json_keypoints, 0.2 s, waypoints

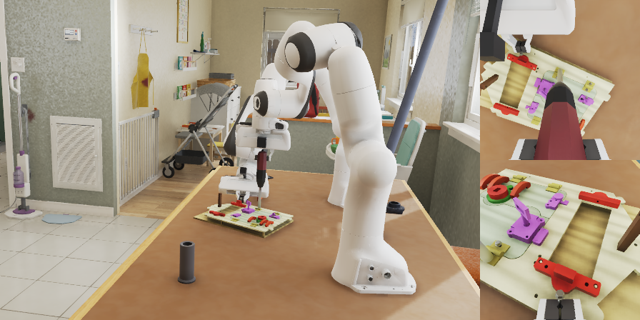R 470 -145 38, 0 87 -50, 100 0 1, 2. L 392 -89 226, 0 0 -100, -100 0 0, 34. Camera 208 1623 590, 15 -96 -22, -99 -16 4
{"right": {"points": [470.0, -249.1, 97.5, 459.3, -145.0, 37.7, 481.0, -145.0, 37.8]}, "left": {"points": [391.5, -88.9, 345.5, 365.0, -89.3, 225.4, 419.2, -89.1, 225.7]}}

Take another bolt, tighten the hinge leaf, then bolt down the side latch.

{"right": {"points": [469.8, -248.9, 94.9, 460.1, -145.0, 34.8, 480.1, -145.0, 34.9]}, "left": {"points": [391.3, -88.7, 343.6, 381.8, -89.0, 223.5, 401.8, -89.0, 223.6]}}
